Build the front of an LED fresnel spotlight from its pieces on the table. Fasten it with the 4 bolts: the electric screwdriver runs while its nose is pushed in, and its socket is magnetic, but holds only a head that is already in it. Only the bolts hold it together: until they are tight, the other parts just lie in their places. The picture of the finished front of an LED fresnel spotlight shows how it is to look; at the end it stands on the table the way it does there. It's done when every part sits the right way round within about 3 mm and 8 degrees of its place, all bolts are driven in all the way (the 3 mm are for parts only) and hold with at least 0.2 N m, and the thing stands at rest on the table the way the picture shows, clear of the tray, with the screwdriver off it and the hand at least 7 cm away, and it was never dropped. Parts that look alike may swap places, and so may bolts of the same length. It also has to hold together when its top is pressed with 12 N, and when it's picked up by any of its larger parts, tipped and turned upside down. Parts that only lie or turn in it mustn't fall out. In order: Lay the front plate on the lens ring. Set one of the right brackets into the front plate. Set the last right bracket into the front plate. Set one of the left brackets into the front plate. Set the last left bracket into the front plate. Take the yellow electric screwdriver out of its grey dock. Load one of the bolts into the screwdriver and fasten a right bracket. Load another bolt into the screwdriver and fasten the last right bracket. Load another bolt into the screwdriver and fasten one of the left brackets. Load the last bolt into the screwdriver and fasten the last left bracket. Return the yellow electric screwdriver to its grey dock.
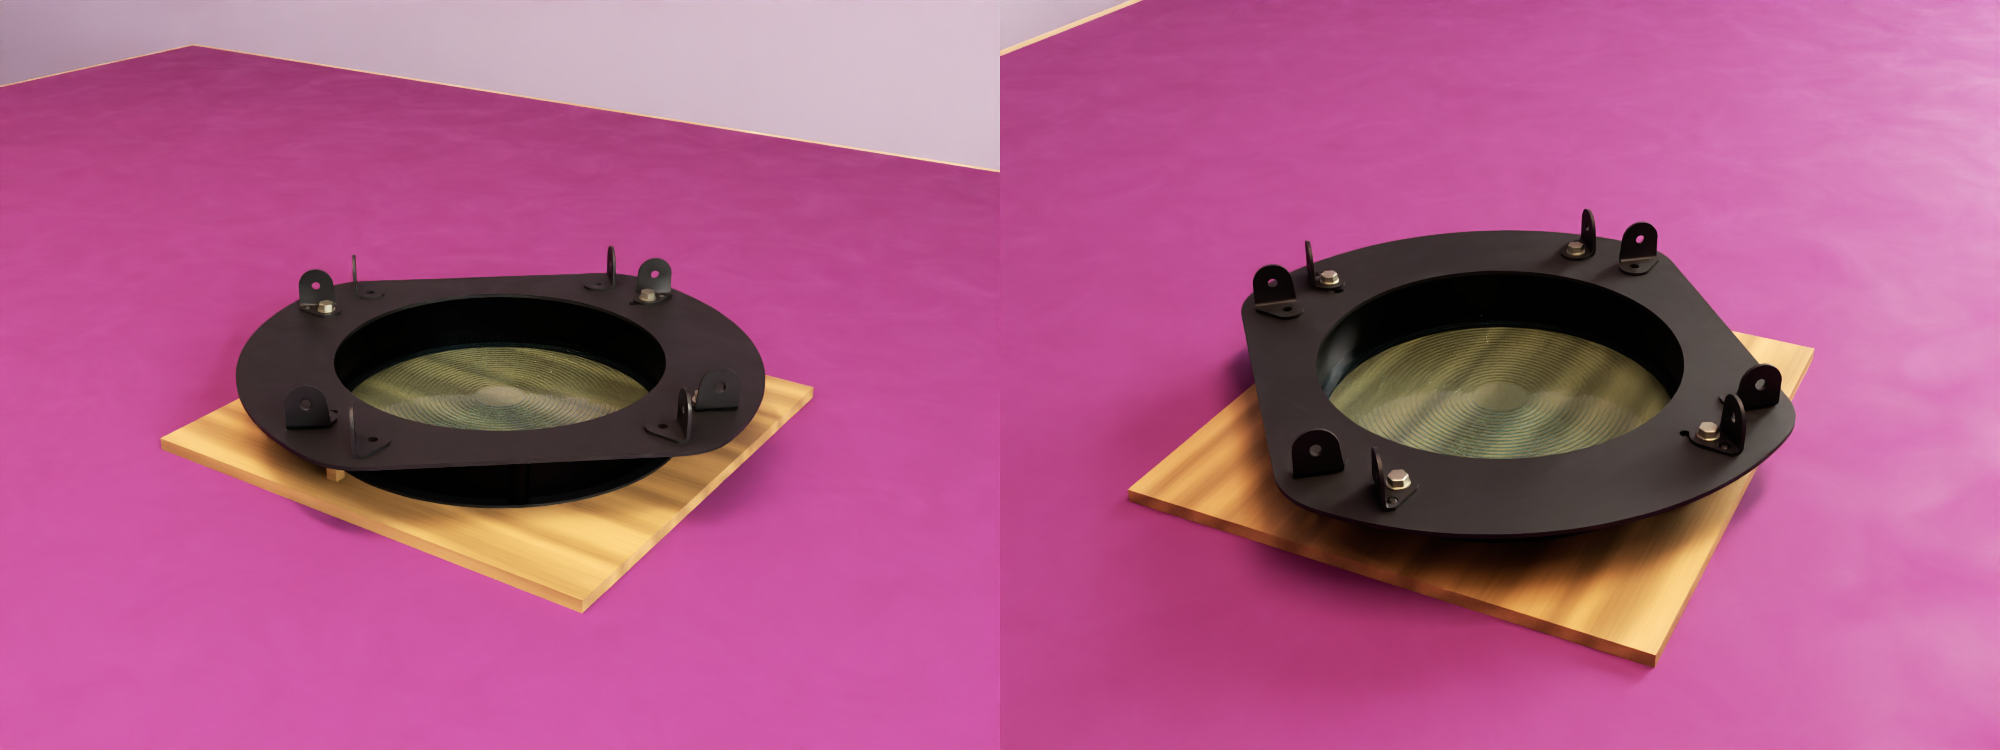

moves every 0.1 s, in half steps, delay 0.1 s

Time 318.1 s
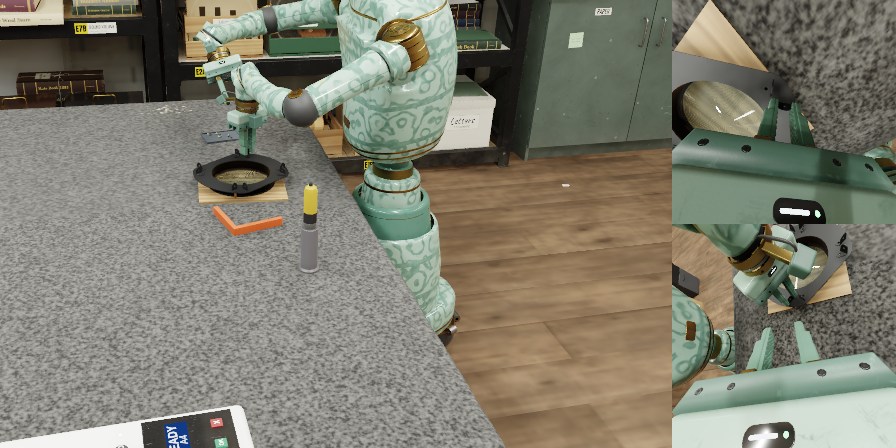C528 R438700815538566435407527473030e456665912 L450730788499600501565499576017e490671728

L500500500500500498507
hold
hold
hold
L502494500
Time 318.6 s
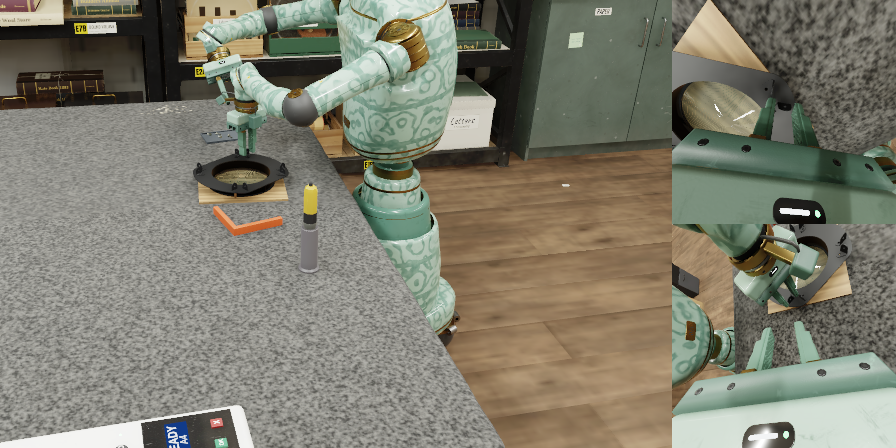C528 R438700815538566435407527473030e456665912 L450730788500600501565499576024e490671728

L502484500
L502470500
L500460500500500502522
L505450490
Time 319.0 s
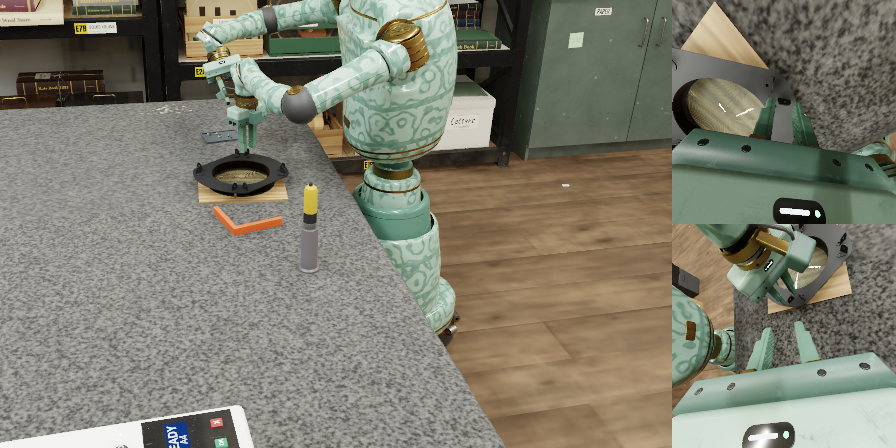C528 R438700815538566435407527473030e456665912 L450726788500600501565499576024e490669727

L515440471500498500500
L523444447
L528460426500496498500e535476434
L531472410500496498500
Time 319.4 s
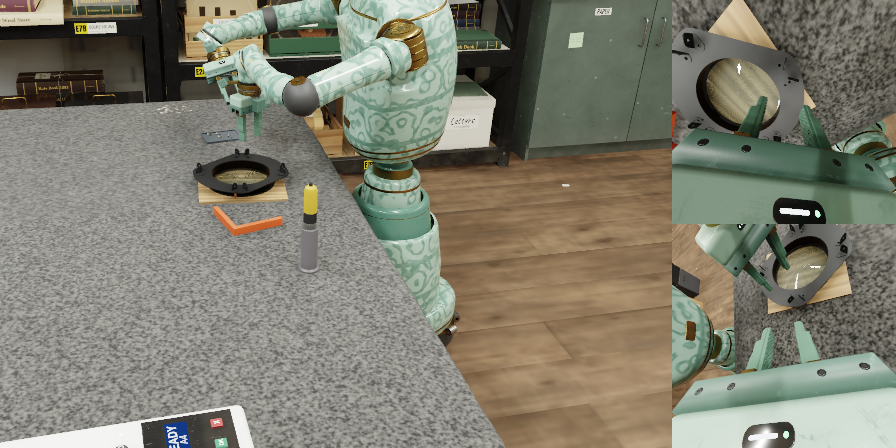C528 R438700815538566435407527473030e456665913 L453715780499600502564499577046e491661720

L531474406500496498500
R502498500 L533474406498496498500
L535474406498494498500
L535476406
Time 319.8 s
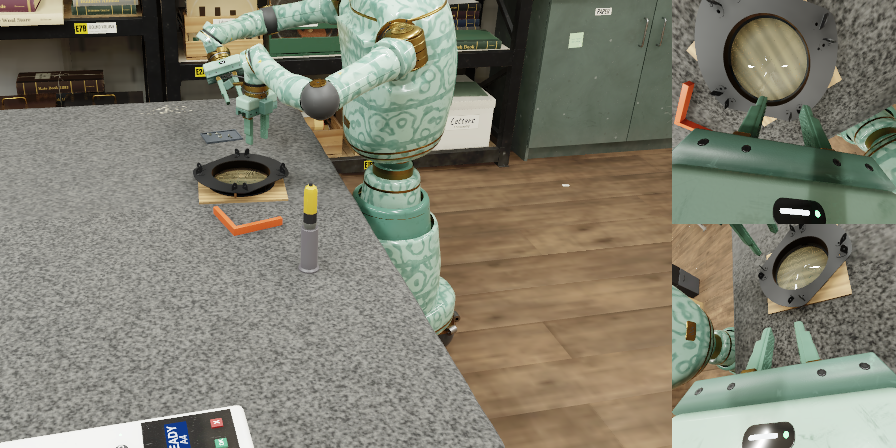C528 R438700815538566435407527473030e456665913 L460710761500600501561499579046e502657705

L535474406500496500500
L533476406500496500500e576486450
L533478406500494498500
L533478404
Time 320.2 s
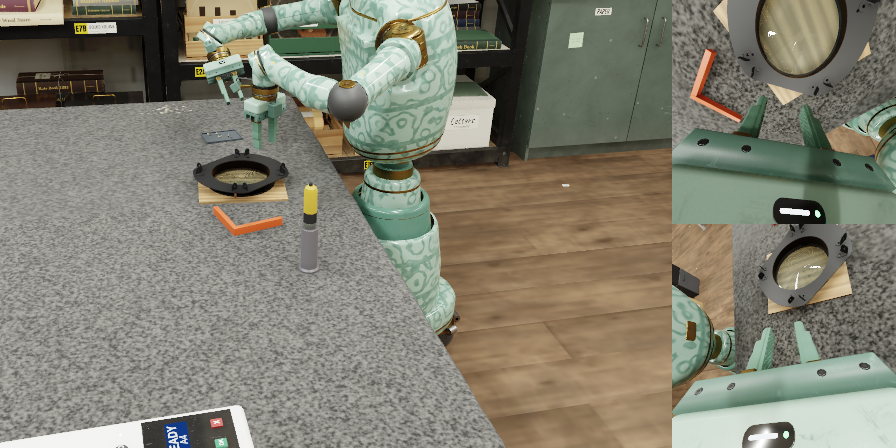C528 R438700815538566435407527473030e456665913 L467704741499600502559499581046e518653693

L533474406498496498500
L535472406498496500500
L533470408498494500500
L533472408
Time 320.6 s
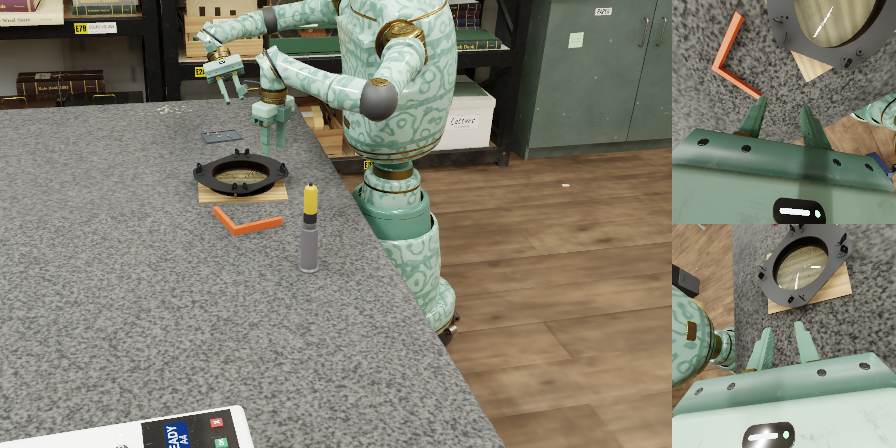C528 R438700815538566435407527473030e456665913 L474699722500600501556499583046e534649685

L533474406500496498500
L535476406500496498500
L535476408498494500500
L533476410498494500500
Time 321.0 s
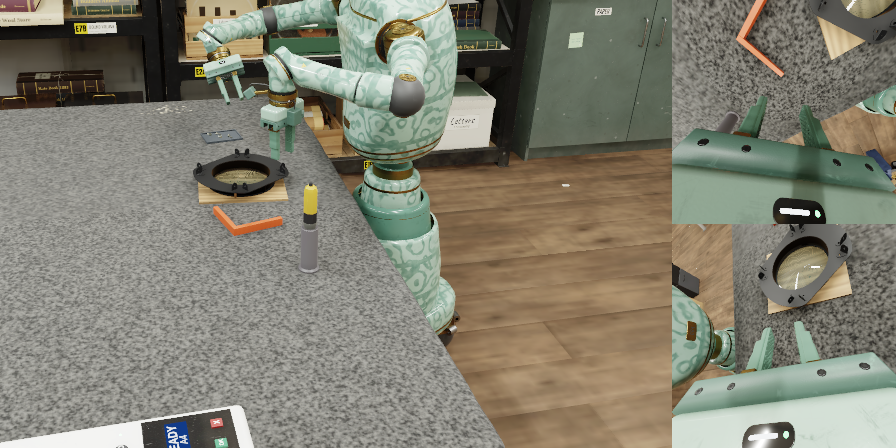C528 R438700815538566435407527473030e456665913 L481694702500600501554499584046e549645683

L533474408
L533474408498496498500
L533474408498496498500
L531474408498496500500
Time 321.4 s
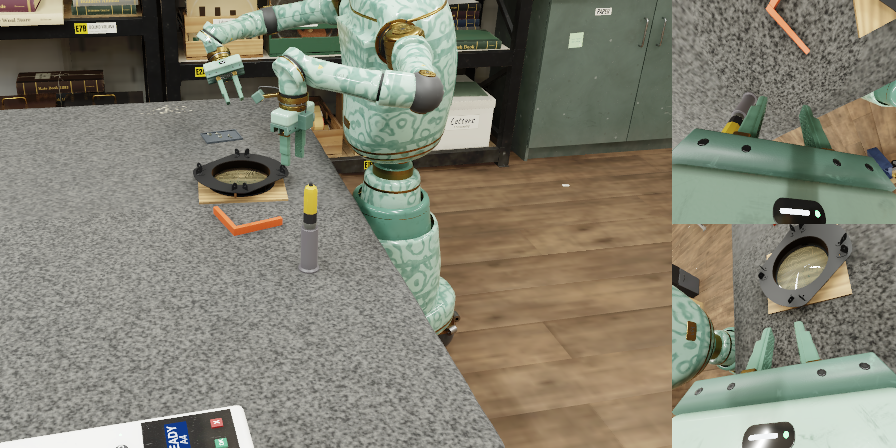C528 R438700815538566435407527473030e456665913 L488688682501600501551499586046e559643682

L531474408500494500500
L533474408
L533472406498496500500
L530486418498496500500
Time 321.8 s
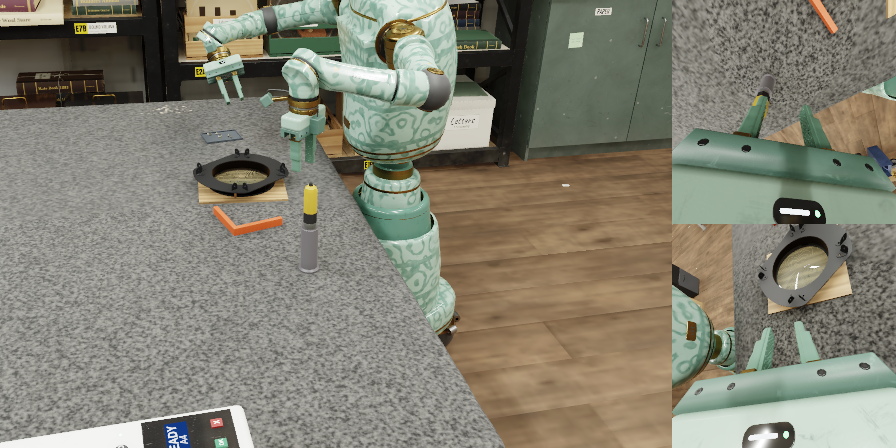C528 R438700815538566435407527473030e456665913 L495683663501600502548498588046e563641683

L525506437498496500500
L516530461
L505546484
L500552496
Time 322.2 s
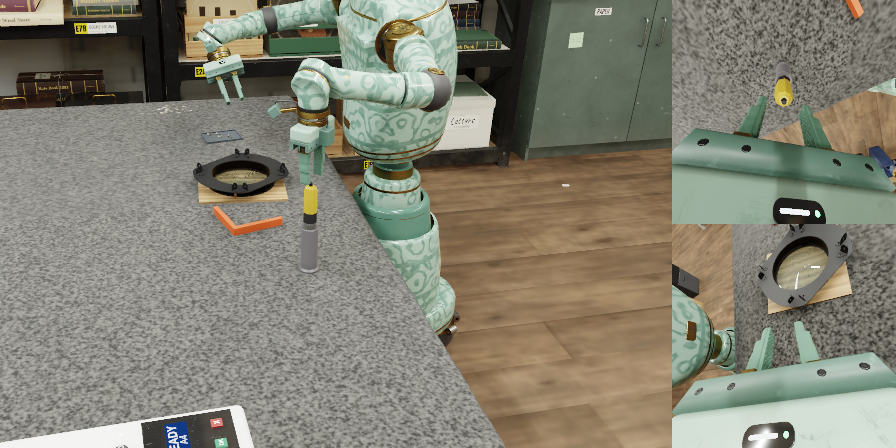C528 R438700815538566435407527473030e456665913 L499686651501600501546498589046e563641683

L500554500
L502554500
L500554500
L498548502
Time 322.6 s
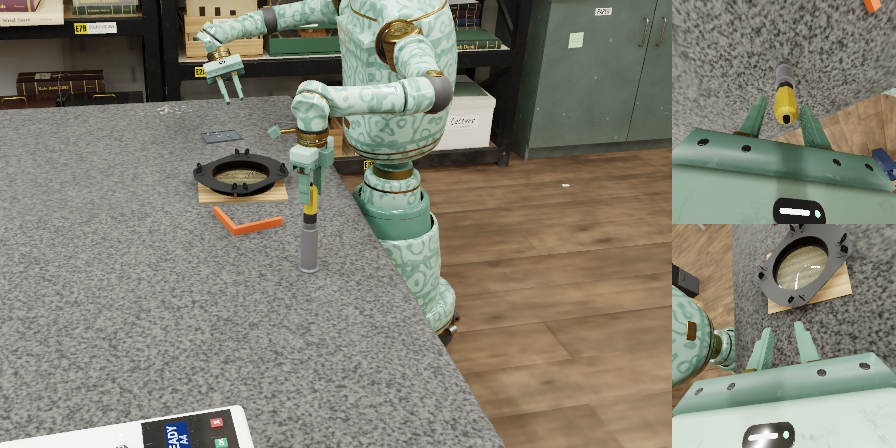C528 R438700815538566435407527473030e456665913 L499698651501600501546499589046e564643683

L496542504
L498528502
L500516500
L502508500
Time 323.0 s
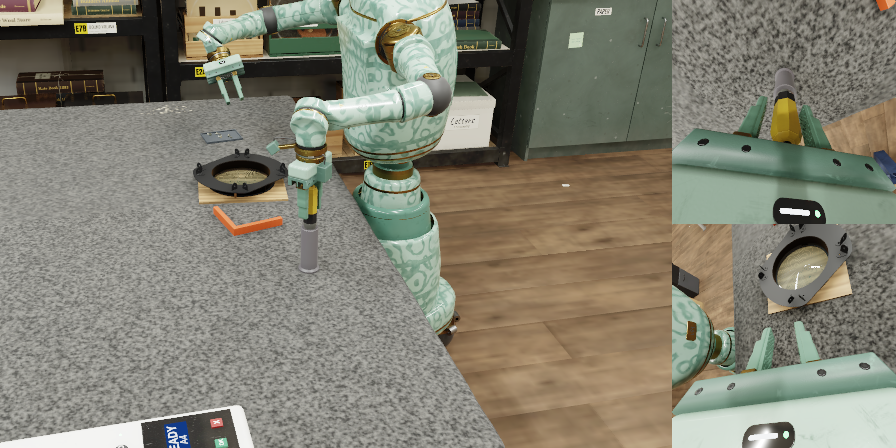C528 R438700815538566435407527473030e456665913 L498705651501600501546499589046e563644683

hold
hold
hold
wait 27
L502498502500510500500
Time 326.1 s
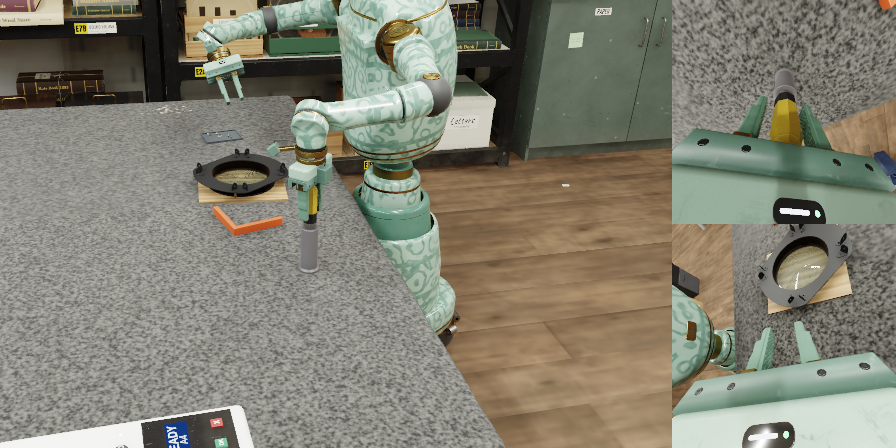C528 R438700815538566435407527473030e456665913 L499706651501600501546499589046e564644683

L502498502500522500500
L500498502500530500500
L500500502500532500500
L500500504498530500500
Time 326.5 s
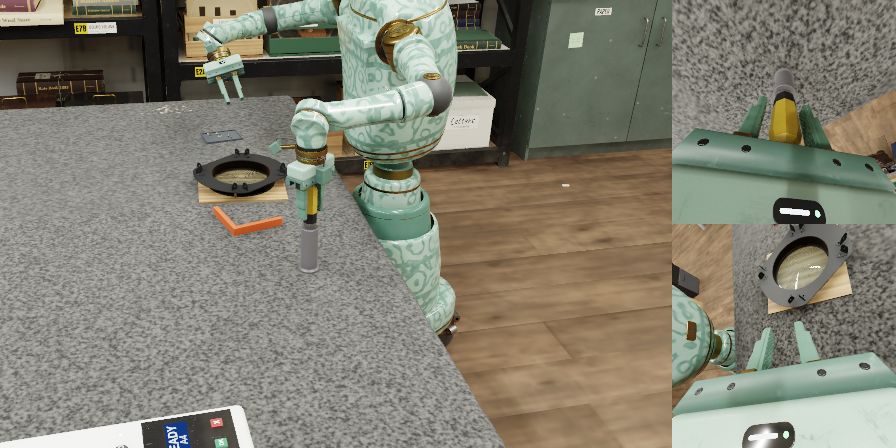C528 R438700815538566435407527473030e456665913 L499706651501600501560499580046e564644683

L502500502498526500500
L502498502
L500498502502504500500
hold
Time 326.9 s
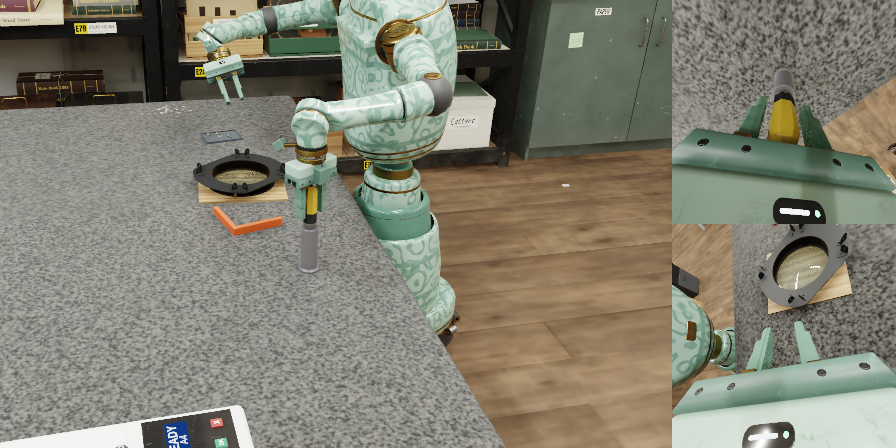C528 R438700815538566435407527473030e456665913 L499706652501600500571499570046e564644683

L500500500500500500460
L502500500498500500460
L502500500500500500460
L502500500500500500490
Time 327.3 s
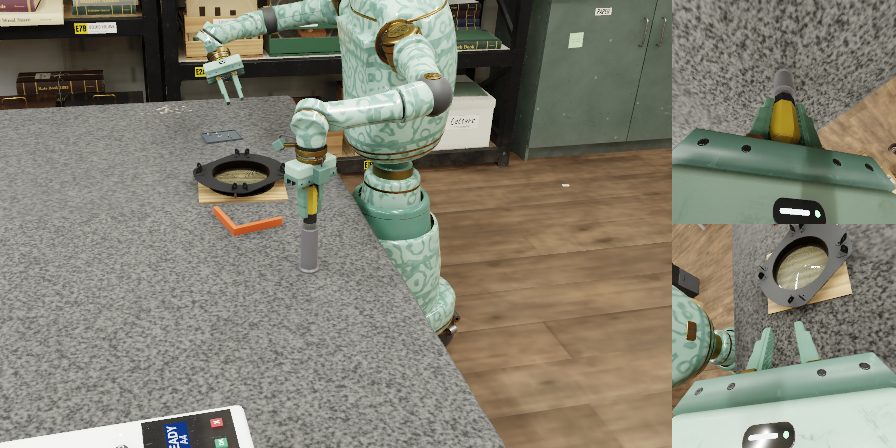C528 R438700815538566435407527473030e456665913 L498706652501600500571499570029e564644683

L502498500500500500490
L502488500500500500490
L502474502
L502452504
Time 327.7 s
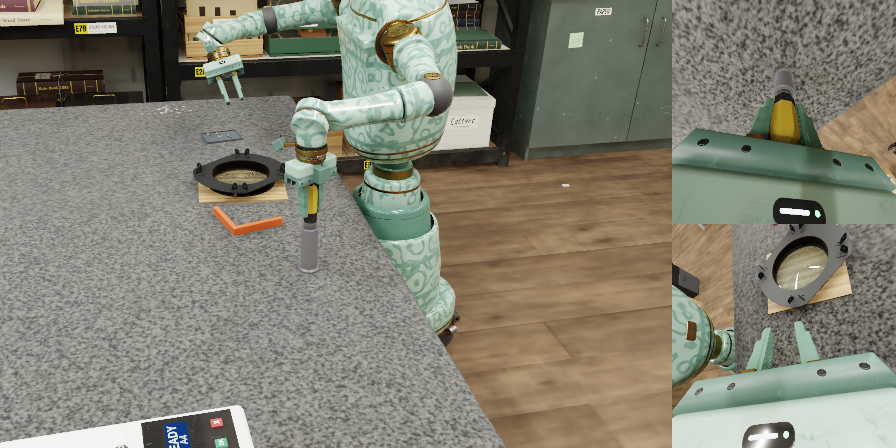C528 R438700814538566435407527473030e456665913 L499705651501600500571499570029e564644683

L500436502
L500430500
L500432498
L500436498
